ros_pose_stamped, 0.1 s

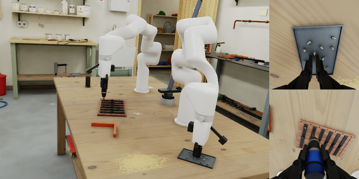R 488 73 175, 0 -1 -100, 0 -100 1, 31. L 227 687 33, 2 -3 -100, 77 64 0, 8. Camera 874 1490 560, -37 -89 -27, -93 36 7
right_pose: {position: {x: 0.4880, y: 0.0728, z: 0.1753}, orientation: {x: 1.000, y: 0.000, z: 0.000, w: 0.006}}
right_gripper: {position: 0.0312}
left_pose: {position: {x: 0.2267, y: 0.6868, z: 0.0331}, orientation: {x: 0.425, y: 0.905, z: -0.008, w: 0.014}}
left_gripper: {position: 0.0081}

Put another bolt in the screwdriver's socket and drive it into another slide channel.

right_pose: {position: {x: 0.4875, y: 0.0720, z: 0.1734}, orientation: {x: 1.000, y: 0.000, z: 0.001, w: 0.006}}
right_gripper: {position: 0.0000}
left_pose: {position: {x: 0.2268, y: 0.6874, z: 0.0292}, orientation: {x: 0.423, y: 0.906, z: -0.008, w: 0.014}}
left_gripper: {position: 0.0090}
